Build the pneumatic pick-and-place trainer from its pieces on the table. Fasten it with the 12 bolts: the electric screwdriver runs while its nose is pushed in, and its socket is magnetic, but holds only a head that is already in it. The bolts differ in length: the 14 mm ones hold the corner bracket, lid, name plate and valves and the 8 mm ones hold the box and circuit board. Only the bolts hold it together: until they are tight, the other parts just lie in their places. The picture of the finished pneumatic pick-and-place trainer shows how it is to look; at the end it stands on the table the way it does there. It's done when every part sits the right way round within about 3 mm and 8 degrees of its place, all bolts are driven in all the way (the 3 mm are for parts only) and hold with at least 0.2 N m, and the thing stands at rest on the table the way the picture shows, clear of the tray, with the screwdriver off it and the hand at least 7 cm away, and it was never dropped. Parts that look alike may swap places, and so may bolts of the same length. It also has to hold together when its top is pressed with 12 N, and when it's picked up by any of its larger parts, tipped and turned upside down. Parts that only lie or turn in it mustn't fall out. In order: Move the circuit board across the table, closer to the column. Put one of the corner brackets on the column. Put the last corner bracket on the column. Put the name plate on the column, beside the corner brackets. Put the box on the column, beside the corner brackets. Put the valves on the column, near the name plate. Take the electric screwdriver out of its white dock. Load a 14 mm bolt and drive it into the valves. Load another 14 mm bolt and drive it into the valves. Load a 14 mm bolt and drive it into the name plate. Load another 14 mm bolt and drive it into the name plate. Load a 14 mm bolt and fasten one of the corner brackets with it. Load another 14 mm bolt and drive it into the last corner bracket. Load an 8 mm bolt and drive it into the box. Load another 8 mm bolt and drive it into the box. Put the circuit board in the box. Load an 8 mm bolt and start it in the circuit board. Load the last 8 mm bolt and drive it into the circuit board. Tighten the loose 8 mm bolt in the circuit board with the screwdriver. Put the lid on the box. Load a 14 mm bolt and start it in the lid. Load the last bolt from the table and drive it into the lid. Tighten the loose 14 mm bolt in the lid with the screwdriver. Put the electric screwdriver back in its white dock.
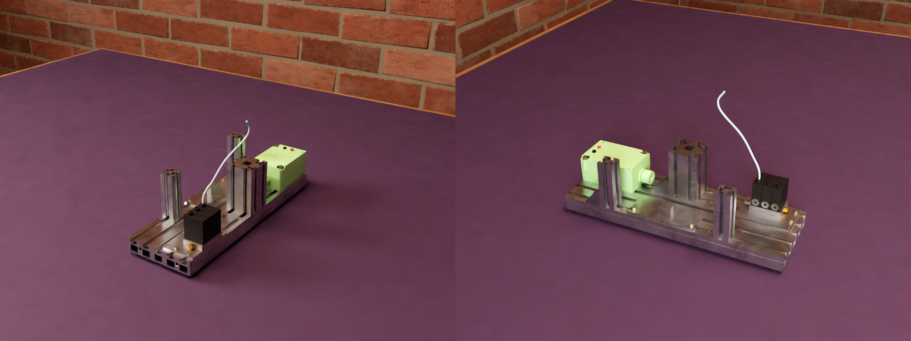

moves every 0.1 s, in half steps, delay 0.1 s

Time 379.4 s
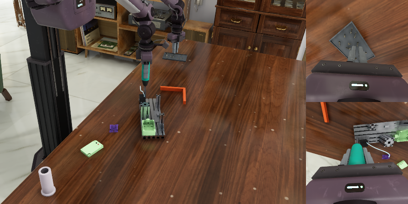C532 R495677585501600501508501400036e457562537 L540709727501600501579499561009e480593721

hold
L499504498501502502500
L499514498501506502500
R496508498 L496518498500508500500
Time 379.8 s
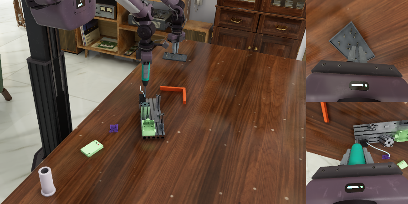C532 R495677585501600501508501400036e457562537 L541710727500600501580499560009e480594720

L497516500500506500500
L497512500500504500500
L497508500
hold
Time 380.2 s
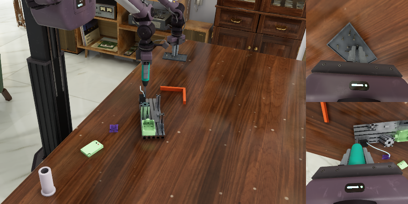C532 R494677585501600501508501400036e457562537 L540714727500600501582499557009e482596718

L499500498
L499498498500500500503
L496498498500500500503
L497498500502500499503
